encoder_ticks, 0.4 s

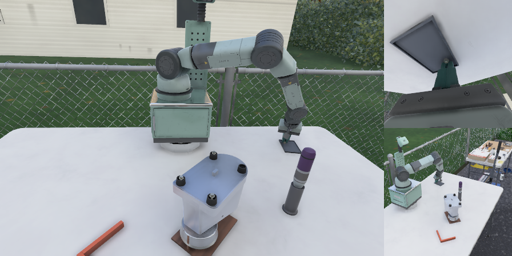R joints -57 72 33 87 -14 23 -74, 20 530 21, -38 18 -91, -42 -91 0, 4. Camera 923 -43 551, -89 10 -45, 9 100 4
1398,2865,2418,3038,1887,2314,1205,4

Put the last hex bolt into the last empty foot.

1466,2813,2422,3123,1886,2302,1175,0
